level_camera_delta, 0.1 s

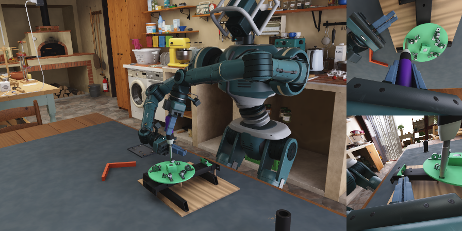R 17 490 1137, 79 19 -58, -59 0 -81, 2. L -37 364 1064, -34 94 -8, 21 -1 -98, 29. Base. Camera 584, -1 28 96, 100 5 0

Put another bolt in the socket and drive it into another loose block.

R500500500500500500499 L499495501500500500471 B500500500
